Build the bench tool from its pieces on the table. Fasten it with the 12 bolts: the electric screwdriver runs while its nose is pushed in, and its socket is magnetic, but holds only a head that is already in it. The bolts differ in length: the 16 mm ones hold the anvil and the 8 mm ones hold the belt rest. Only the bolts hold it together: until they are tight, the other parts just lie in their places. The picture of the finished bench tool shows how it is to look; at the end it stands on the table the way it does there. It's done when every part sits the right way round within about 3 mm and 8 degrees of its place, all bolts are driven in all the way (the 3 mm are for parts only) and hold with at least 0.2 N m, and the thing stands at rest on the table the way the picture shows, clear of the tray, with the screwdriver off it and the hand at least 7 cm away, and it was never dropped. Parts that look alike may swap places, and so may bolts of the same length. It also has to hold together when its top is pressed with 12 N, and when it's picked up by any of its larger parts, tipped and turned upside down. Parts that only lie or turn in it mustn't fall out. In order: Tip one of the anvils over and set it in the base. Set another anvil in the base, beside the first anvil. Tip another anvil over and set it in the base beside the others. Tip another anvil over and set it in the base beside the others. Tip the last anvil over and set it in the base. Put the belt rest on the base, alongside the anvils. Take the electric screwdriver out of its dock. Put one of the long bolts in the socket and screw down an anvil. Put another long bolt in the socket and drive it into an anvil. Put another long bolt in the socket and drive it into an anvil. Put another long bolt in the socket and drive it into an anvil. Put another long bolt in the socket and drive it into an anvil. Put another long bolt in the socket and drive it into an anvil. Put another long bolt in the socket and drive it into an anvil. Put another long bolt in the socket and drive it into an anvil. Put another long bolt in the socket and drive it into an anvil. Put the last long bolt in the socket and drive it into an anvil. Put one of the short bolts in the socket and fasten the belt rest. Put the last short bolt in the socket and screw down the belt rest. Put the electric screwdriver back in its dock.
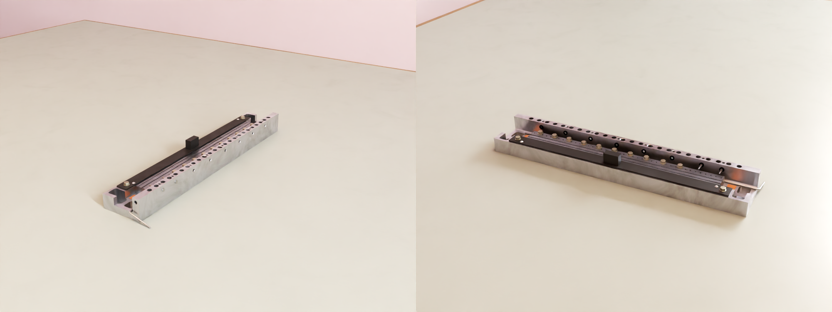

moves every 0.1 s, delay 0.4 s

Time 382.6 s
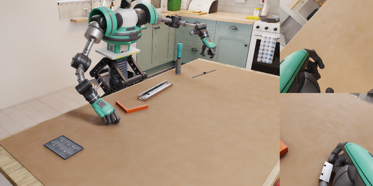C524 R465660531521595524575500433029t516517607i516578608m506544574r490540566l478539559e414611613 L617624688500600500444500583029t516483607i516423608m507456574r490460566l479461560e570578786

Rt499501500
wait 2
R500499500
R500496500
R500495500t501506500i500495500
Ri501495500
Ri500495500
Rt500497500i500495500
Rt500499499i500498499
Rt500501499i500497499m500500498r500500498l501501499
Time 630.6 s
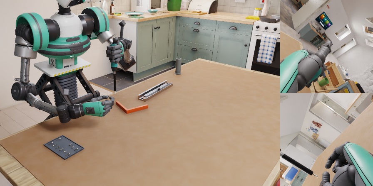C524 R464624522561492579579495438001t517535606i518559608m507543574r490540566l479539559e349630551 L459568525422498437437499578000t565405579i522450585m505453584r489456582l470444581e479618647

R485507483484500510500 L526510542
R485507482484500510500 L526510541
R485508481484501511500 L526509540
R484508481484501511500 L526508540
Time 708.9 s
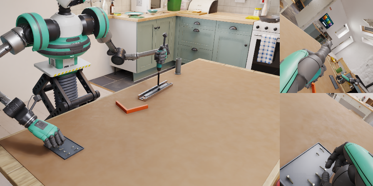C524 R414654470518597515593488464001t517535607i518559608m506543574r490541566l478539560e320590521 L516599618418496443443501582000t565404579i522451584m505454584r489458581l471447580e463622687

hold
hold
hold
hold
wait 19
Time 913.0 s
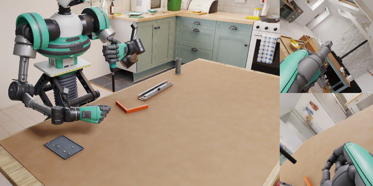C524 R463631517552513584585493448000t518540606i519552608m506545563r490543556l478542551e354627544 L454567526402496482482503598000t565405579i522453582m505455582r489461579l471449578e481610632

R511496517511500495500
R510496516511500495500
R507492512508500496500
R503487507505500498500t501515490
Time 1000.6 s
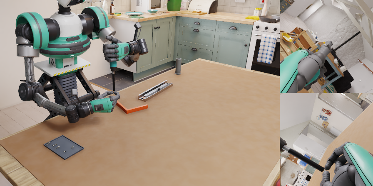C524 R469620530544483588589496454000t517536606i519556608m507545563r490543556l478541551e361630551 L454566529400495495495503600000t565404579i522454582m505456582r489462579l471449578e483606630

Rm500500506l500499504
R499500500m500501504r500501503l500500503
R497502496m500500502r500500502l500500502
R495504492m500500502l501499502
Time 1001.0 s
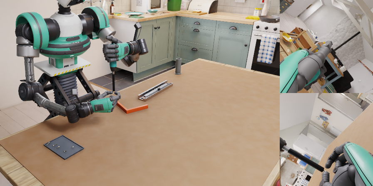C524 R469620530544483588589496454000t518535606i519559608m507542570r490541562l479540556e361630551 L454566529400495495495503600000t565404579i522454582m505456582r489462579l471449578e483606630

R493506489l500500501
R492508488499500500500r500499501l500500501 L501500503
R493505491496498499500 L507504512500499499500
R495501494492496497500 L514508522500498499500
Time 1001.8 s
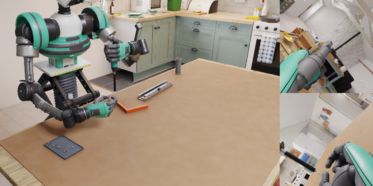C524 R465624524542487590590491457001t518535606i519559608m507543574r490540566l478539559e362628548 L457568533400495493493503600000t565404579i522454582m505456582r489462579l471449578e484609635

R492501493485491494500 L528513543500496499500e501504543
R492501493484491494500 L528512543500497500500
R492501493484491494500 L528512542500497500500
R492501493485490494500 L528512541500497499500m500500496
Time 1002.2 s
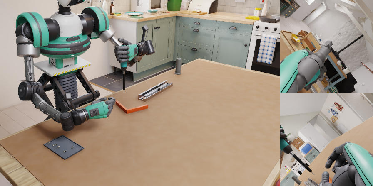C524 R461626521528506596593474475001t518535606i519559608m507543574r490540566l478539559e367624540 L469574553401496487487503599000t565404579i522454582m505456582r489462579l471449578e484613653

R491501493485490494500 L527512541500497499500i500500497
R491501493485490493500 L527513541500497500500
R491502493485490493500 L527513541500497500500
R491502494486490493500 L528513540500497499500
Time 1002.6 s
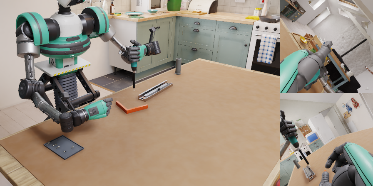C524 R458627518517524596593463492001t518535606i519559608m507543574r490540566l478539559e371619533 L480579569402496481481502598000t565404579i522454582m505456582r489462579l471449578e483614670

R490502494486490493500 L527512541500497499500e494493526
R489501494486490493500 L526513541500497500500
R490501494486489493500 L525514541500497500500
R490501494487489493500 L522516537500497499500
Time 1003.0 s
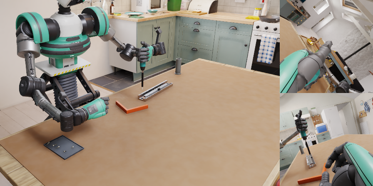C524 R453629514506545589587454518001t518535606i519559608m507543574r490540566l478539559e375613527 L493586588403496474474502597000t565404579i522454582m505456582r489462578l471449578e479613683

R490501493487489493500 L514518523
R490502493487489494500e501486489 L505518510
R490502493487488493500e497484486 L500511502
R489501493487488493500e496484487
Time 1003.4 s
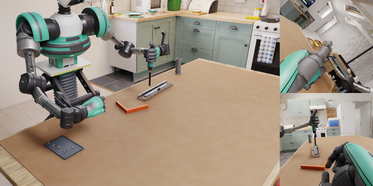C524 R449630512499560580578451538001t518535606i519559608m507543574r490540566l478539559e378608523 L502592603405496470469502595000t565404579i522454582m505456582r489462578l471449578e476611692

R488501494488488493500e495485488
R488501494488487493500e494485489
R488503494489487494500
R488504493489487494500e497488492
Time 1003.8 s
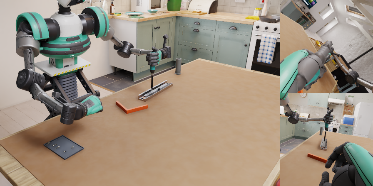C524 R443632507493577564563454563001t518535606i519559608m507543574r490540566l478539559e377602518 L503597605405496470470502595000t565404579i522454582m505456582r489462578l471449578e475612692

R488504493490486494500e495485490
R487503492490486494500
R488504493490485494500e496488493
R489504493490485494500
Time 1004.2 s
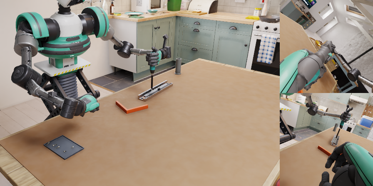C524 R438634504489587548544461581001t518535606i519559608m507543574r490540566l478539559e375596514 L503597605405496470470502595000t565404579i522454582m505456582r489462578l471449578e475612692

R488504493491485495500e495488494
R486504493491485495500e493487493
R485505492491484495500
R485506492492484496500e494489495
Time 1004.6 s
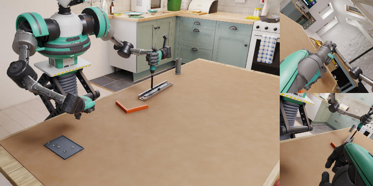C524 R433636500489594532521470593001t518535606i519559608m507543574r490540566l478539559e373591511 L503597605405496470470502595000t565404579i522454582m505456582r489462578l471449578e475612692

R485506492493483497500
R485505490494483497500e495488495
R485506490494483498500e495487495
R484506491495483498500e495488496
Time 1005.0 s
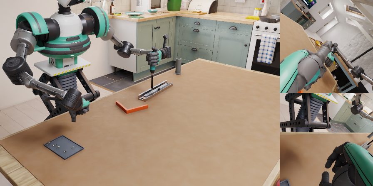C524 R427639496489598518496482598001t518535606i519559608m507543574r490540566l478539559e370586508 L503597605405496470470502595000t565404579i522454582m505456582r489462578l471449578e475612692

R482506490496482499500
R481506488496482500500e496489497
R481506487497482500500
R481506487499481501500
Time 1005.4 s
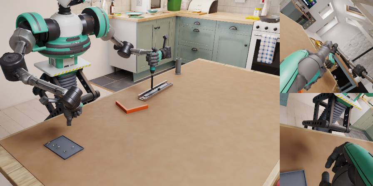C524 R420642491490599507470490595001t518535606i519559608m507543574r490540566l478539559e367581506 L503597605405496470470502595000t565404579i522454582m505456582r489462578l471449578e475612692

R480507486500481502500e501493499
R479509486501482503500
R480510487502483503500
R483514490502485503500e504499499
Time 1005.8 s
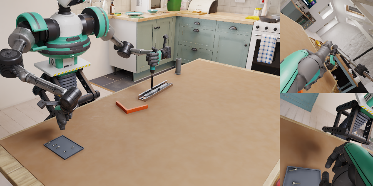C524 R412645485488599501444492583001t518535606i519559608m507543574r490540566l478539559e366578505 L503597605405496470470502595000t565404579i522454582m505456582r489462578l471449578e475612692

R493516496501490502500
R501516501500496501500
R503510503
hold
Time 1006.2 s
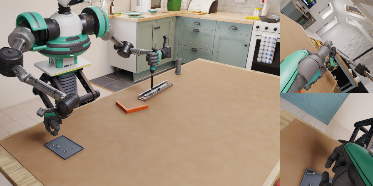C524 R404649481484599500428488569001t518535606i519559608m507543574r490540566l478539559e367577505 L503597605405496470470502595000t565404579i522454582m505456582r489462578l471449578e475612692

hold
hold
hold
hold
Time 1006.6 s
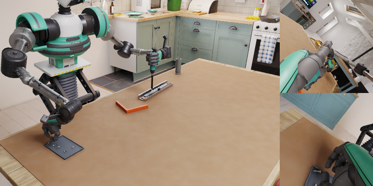C524 R404654481483599500426487566001t518535606i519559608m507543574r490540566l478539559e369578506 L503597605405496470470502595000t565404579i522454582m505456582r489462578l471449578e475612692

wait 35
L499499501
L499500501
L498501502
L497501502
L497500502
L497501501
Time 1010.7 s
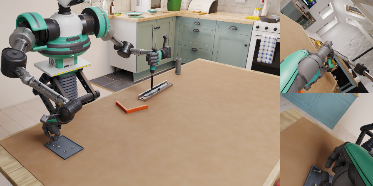C524 R405654481483599500426487566001t518535606i519559608m507543574r490540566l478539559e369578506 L503597605405496470470502595000t565404579i522454582m505456582r489462578l471449578e475612692

hold
L499502500
L499503500
L499503500
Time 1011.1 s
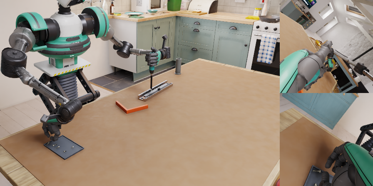C524 R405654481483599500426488566001t518535606i519559608m507543574r490540566l478539559e369578506 L502598606405496470470502595000t565404579i522454582m505456582r489462578l471449578e474612693

L499503501
L500503501
L500502501
L500502500
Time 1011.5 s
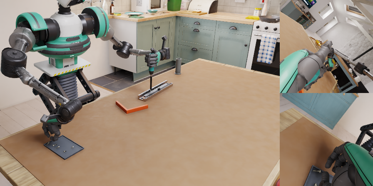C524 R405654481483599500426487566001t518535606i519559608m507543574r490540566l478539559e369578506 L502599606405496470470502595000t565404579i522454582m505456582r489462578l471449578e473612693

L500502500
L500502500
L500502501
L500499500
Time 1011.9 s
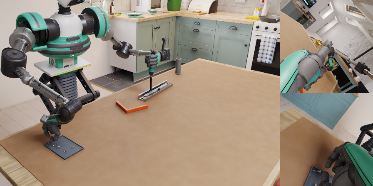C524 R405654481483599500426488566001t518535606i519559608m507543574r490540566l478539559e369578506 L502601606405496470470502595000t565404579i522454582m505456582r489462578l471449578e473613693

hold
hold
hold
hold
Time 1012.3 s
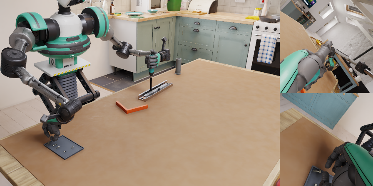C524 R404654481483599500426488566001t518535606i519559608m507543574r490540566l478539559e369578506 L502601606405496470470502595000t565404579i522454582m505456582r489462578l471449578e473613692

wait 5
L500500500
L500502500
L500503501
L500503501
L500503500
L500504500
hold
